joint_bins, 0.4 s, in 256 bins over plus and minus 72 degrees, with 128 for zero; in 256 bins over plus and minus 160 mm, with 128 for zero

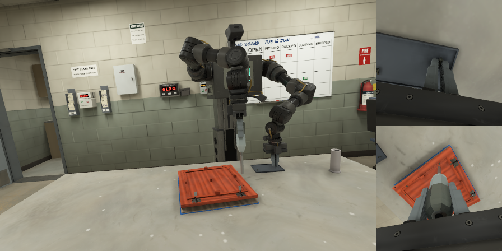R joints 101 22 -121 74 -66 17 79, 623 -258 265, 1 1 -100, 89 -46 0, 34. L joints 61 3 -102 74 -68 -24 144, 439 35 15, 0 0 -100, 27 96 0, 6. Torso joints 850. Base. Camera 1255 -586 428, -97 18 -16, 20 98 -9

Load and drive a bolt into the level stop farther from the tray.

128 128 128 128 128 128 128 56 128 128 128 128 128 128 128 7 128 128 128 128
